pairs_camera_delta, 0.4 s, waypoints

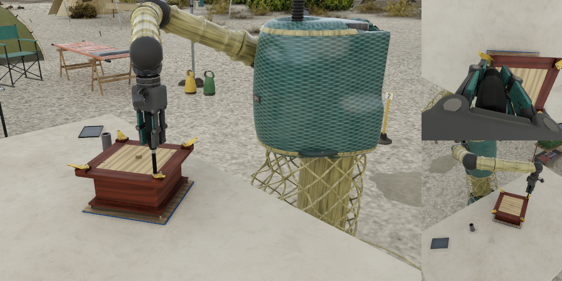R -161 -8 1076, 1 93 36, -87 -17 47, 29. Base. Camera 661, -1 -93 -37

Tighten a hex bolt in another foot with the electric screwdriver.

position x=+0 y=+7 z=+3 rotation rx=+0.0 ry=+0.0 rz=+0.1 grip=-29 | base forward=+0 left=+0 turn_left=+0.0
